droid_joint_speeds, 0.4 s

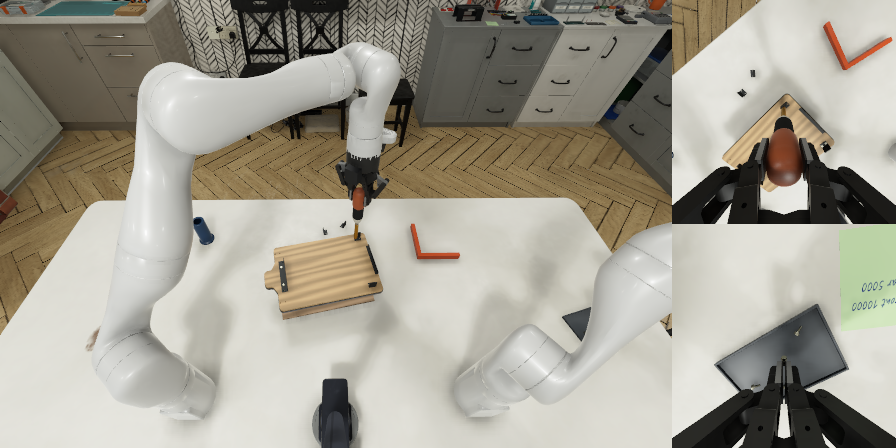R joints -53 38 19 110 -21 35 71, 229 -721 806, 0 0 -100, -25 -97 0, 2. L joints 38 37 -13 61 8 82 -17, 459 -66 1033, 0 0 -100, -54 -84 0, 34. Camera -84 -1 1581, 63 -1 -77, -1 -100 0

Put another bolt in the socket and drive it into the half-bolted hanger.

[0.00, 0.00, 0.00, 0.00, 0.00, 0.00, 0.00, 1.00, -0.01, -0.01, 0.00, 0.03, 0.00, -0.02, 0.00, 1.00]
